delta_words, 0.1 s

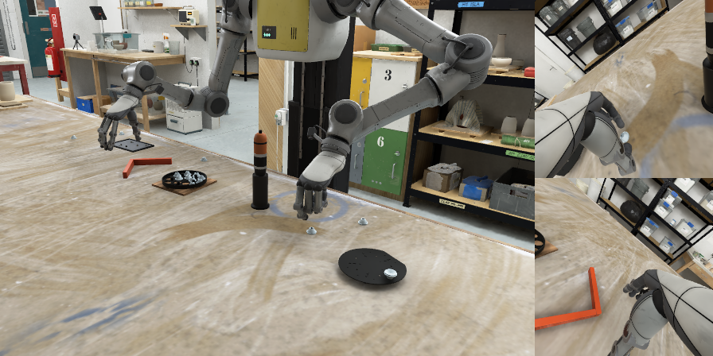R -459 385 1358, 0 100 0, -57 0 -82, 104, tips 9 -10 133, 25 112 135, 7 113 135, -11 113 131. L 102 424 895, -1 100 -1, 60 1 80, 17, tips 16 -27 122, 18 -74 124, 7 -47 80, -10 -44 72. Base. Camera 457, 0 35 94, 100 -1 0

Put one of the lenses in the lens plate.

R right 0t500500500i500500500r500500500 L down 1 near 2 open 1t500500500i500500500m500500500r500500500 B500500500
